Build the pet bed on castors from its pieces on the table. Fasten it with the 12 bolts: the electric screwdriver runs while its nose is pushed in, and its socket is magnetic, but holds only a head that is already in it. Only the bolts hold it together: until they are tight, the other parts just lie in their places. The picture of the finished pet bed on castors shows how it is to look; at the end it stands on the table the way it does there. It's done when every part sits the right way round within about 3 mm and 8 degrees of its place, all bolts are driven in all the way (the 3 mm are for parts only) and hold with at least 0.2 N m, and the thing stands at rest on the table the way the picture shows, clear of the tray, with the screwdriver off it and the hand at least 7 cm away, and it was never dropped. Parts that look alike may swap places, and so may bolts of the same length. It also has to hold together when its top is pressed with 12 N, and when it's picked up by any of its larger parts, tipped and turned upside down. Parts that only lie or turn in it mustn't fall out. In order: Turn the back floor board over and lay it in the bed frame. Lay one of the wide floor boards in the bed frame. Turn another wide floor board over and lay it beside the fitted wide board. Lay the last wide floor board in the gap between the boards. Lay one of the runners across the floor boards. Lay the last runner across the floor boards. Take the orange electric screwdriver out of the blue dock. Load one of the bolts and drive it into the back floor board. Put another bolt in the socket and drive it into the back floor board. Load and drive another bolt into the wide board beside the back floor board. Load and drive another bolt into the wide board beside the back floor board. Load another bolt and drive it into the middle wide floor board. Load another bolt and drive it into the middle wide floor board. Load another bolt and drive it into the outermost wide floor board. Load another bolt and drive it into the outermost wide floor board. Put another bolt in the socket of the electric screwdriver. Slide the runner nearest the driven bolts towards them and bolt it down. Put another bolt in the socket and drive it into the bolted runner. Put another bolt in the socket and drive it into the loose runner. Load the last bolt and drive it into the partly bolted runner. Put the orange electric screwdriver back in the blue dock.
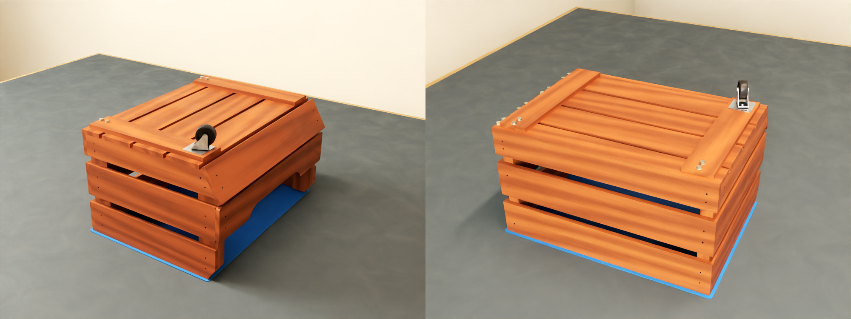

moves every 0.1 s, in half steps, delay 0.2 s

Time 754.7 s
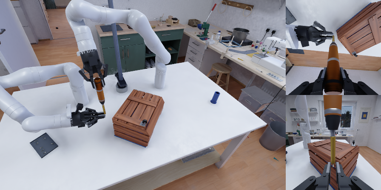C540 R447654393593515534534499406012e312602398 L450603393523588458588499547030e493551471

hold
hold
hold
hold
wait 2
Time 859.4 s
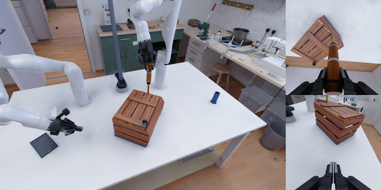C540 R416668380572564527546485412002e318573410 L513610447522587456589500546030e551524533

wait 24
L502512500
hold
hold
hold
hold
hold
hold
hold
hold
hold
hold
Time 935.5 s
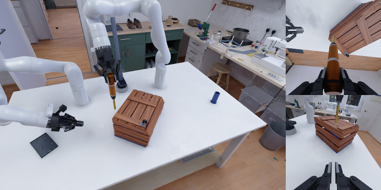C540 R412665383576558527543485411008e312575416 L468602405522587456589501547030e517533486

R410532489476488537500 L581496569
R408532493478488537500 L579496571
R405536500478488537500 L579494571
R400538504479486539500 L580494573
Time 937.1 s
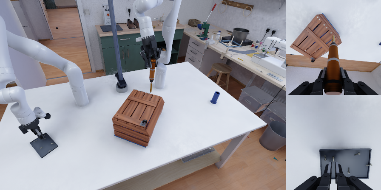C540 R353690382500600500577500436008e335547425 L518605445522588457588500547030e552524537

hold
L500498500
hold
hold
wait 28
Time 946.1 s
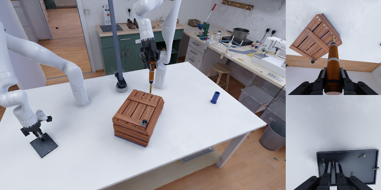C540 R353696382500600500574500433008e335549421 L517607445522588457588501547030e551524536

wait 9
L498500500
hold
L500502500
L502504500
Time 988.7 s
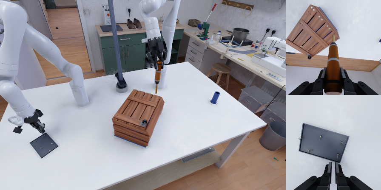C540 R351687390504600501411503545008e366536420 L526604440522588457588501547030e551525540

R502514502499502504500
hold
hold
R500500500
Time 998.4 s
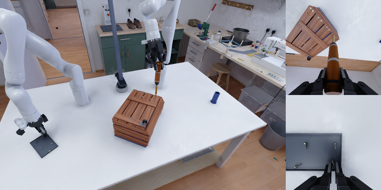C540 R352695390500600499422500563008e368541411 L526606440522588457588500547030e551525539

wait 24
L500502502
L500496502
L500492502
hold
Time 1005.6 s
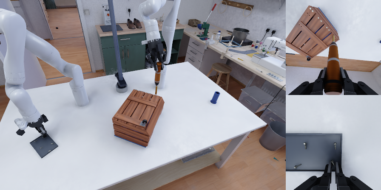C540 R352696390500600499422500563008e367541411 L526607441522588457588501547030e551525540

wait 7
L500500500
hold
L500500500
L500502500
L500504500
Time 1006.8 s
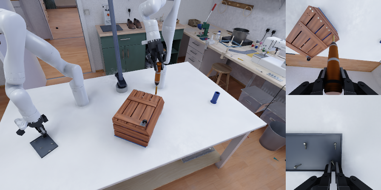C540 R352696390500600499422500563008e367541411 L526607441522588457588501547030e551525540

L500506500
L500506502
L500506502
L500510504
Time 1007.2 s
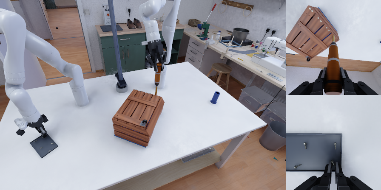C540 R352696390500600499422500563008e367541411 L526608441522588457588501547030e551525540

L500512504
L502512504
L502512502
hold
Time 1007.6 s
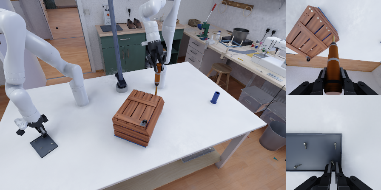C540 R352696390500600499422500563008e367541411 L526609441522587456588501547030e551525540

hold
hold
hold
hold
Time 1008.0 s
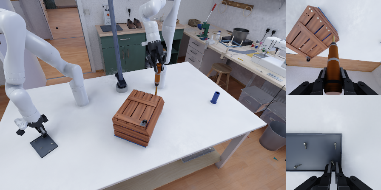C540 R352696390500600499422500563008e367541411 L526609441522587457588501547030e551525540

hold
hold
hold
hold
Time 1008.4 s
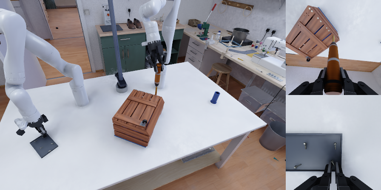C540 R352696390500600499422500563008e367541411 L526609441522587457588501547030e551525540

hold
hold
hold
hold
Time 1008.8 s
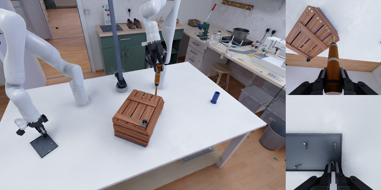C540 R352696390500600499422500563008e367541411 L526609441522587457588501547030e551525540

hold
hold
hold
hold
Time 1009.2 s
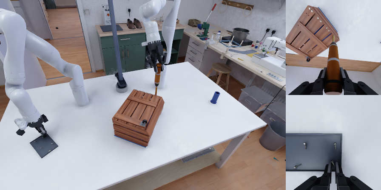C540 R352696390500600499422500563008e367541411 L526609441522587457588501547030e551525540

hold
hold
hold
hold
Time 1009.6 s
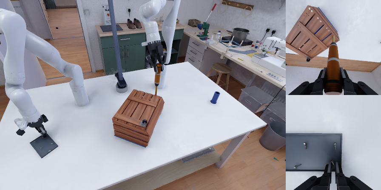C540 R352696390500600499422500563008e367541411 L526609441522587457588501547030e551525540

hold
R500500500500500500492
hold
hold
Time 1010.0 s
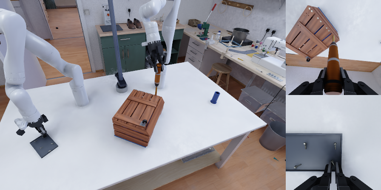C540 R352696390500600499422500563008e367541411 L526609441522587457588501547030e551525540

hold
hold
hold
hold
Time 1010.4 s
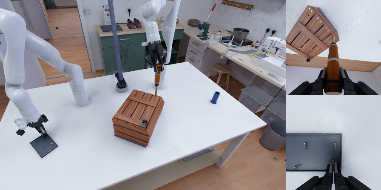C540 R352696390500600499422500563002e367541411 L526609441522587457588501547030e551525540

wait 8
R500500500500500500506
hold
hold
hold
hold
hold
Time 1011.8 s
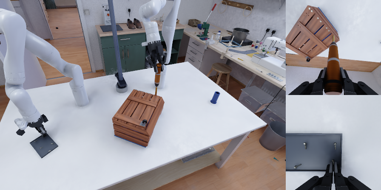C540 R352696390500600499422500563002e367541411 L526609441522587457588501547030e551525540

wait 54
R500498500 L502508502
R502490498500498498500 L502510502
R505480493502494498500 L500510502
R523472489503480490500 L500510502
R546468482505462479500 L500512502
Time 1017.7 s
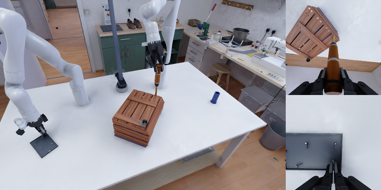C540 R353694389501600500421501561002e368540412 L526610441522587457588501547030e551525540

R562466476504448471500
R571470475502442468500
R575474475500442464500
R577476474497442460500 L500510502
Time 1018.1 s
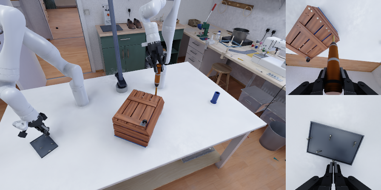C540 R365687385517598505406515531002e363539416 L526610441522587456588501547030e551525540

R580474476495444458500
R584472481491444459500
R587470485487444457500 L502510502
R588470493482446456500
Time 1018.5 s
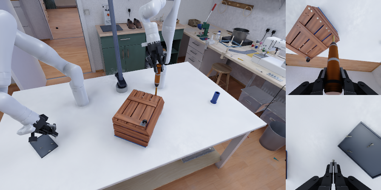C540 R382681380539591514409541490002e354544414 L526610441522587457588501548030e551525540

R587472501482450454500
R586472508478452454500
R586472511476454453500 L500508502
R585472518474458453500
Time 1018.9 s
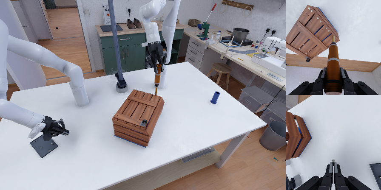C540 R400674379559578521437561452002e343551411 L526610441522587456588501547030e551525540

R579472522472462453500
R576472525470464451500
R574470525466466450500
R570468528464468450500
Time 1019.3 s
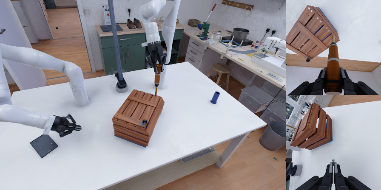C540 R415669383573563527472563428002e334558408 L526610441522587456588501547030e551525540

R568466526464472450500
R565468522461476448500
R563466518459478449500
R564466514457482449500
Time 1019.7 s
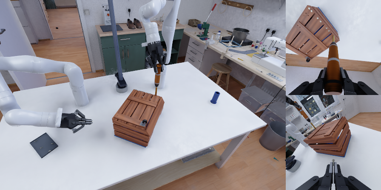C540 R432661389587539531515539409002e318580404 L526610441522587456588501547030e551525540

R565466506460484451500
R549476504471490461500
R527488505483496478500
R510498503
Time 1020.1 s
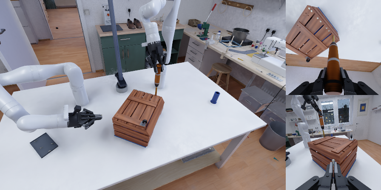C540 R444655390592519534533506406002e312598400 L526610441522587456588501547030e551525540

hold
hold
hold
hold
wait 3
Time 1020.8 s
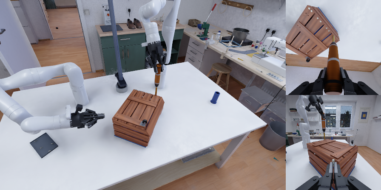C540 R447654391593515534534500406002e310606398 L526610441522587456588501547030e551525540

hold
hold
hold
hold
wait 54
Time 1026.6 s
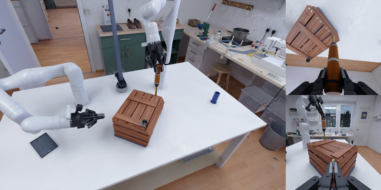C540 R447654391593515534534500406002e311606398 L526610441522587456588501547030e551525540

hold
L500508502
L500504502
L500494502
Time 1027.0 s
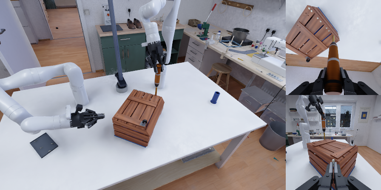C540 R447654391593515534534500406002e310606398 L526610441522587456588501547030e551525540

L500486500
L496476499
L491462493
L473470479
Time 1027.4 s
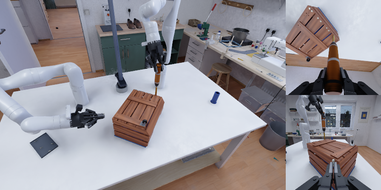C540 R447654391593515533534500406002e310606398 L526607441522587457588501547030e551525540

L453478463
L432486452
L418488444
L412490438
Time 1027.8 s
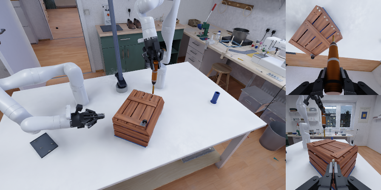C540 R447654391593515534534500406002e311606398 L519602435522588457588500547030e549524534

L410488439
L408488439
L408490437
L407490435e433524414
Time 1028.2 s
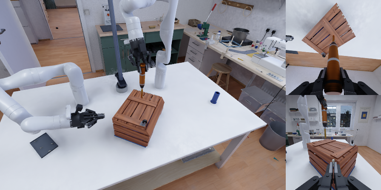C540 R447654391593515534534500406002e311606398 L497600421522588458588500547030e537524507

L410490437
L414488438
L416490440
L422490443
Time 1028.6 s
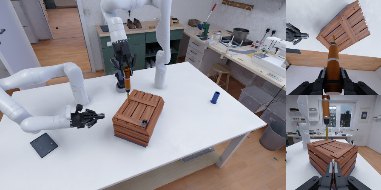C540 R447654391593515534534500406002e311606398 L478598408522588458588500547030e522531489

L427492447
L427494451
L428500457
L437506463
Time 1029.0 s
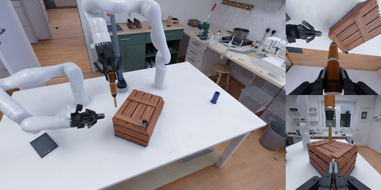C540 R447654391593515534534500406002e311606398 L461596396522588458588500547030e505542475

L455510475
L470510484
L483506492
L493502495
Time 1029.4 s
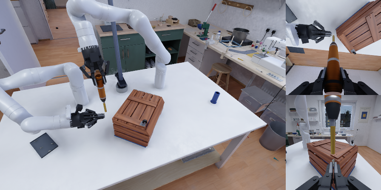C540 R447654391593515534534500406002e311606398 L451599391522588458588500547030e493552469

R500498500
hold
L500498502
hold
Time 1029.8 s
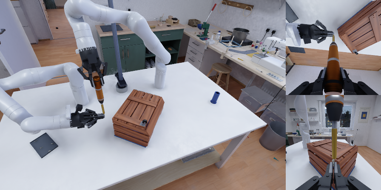C540 R447654391593515533534500406002e310606398 L450599390522588457588500547030e492553469

hold
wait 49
L498500500
L498504502
L498506502
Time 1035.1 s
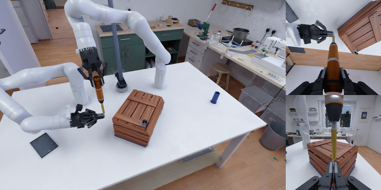C540 R447654391593515533534500406002e310606398 L450599390522588457588501547030e492553469

L498506502
L500506500
L500508500
L500510500
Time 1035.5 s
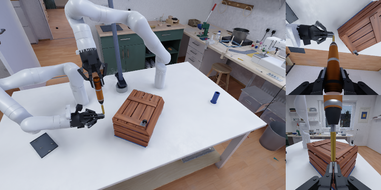C540 R446654391593515533534500406002e310606398 L450601391522588457588501547030e493552469

L500514500
L500514500
L500514500
L498512500
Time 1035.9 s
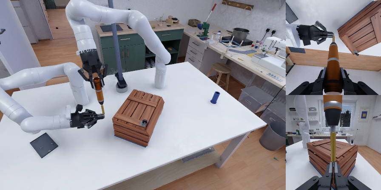C540 R446655391593516533534500406003e311606398 L450602391522588457588501547030e494552469

hold
hold
L498508500
L498502500
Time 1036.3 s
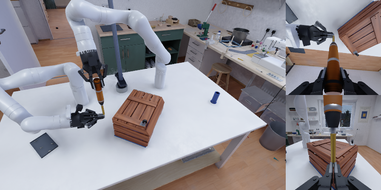C540 R446654391593516533534500406003e310606398 L450603391522588457588501547030e494552469

L498498500
L498498498
hold
hold
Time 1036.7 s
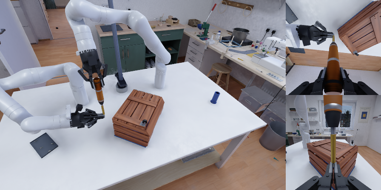C540 R447654391593515534534500406002e310606398 L449602391522588457588500547030e493552469

L500500500
hold
hold
hold
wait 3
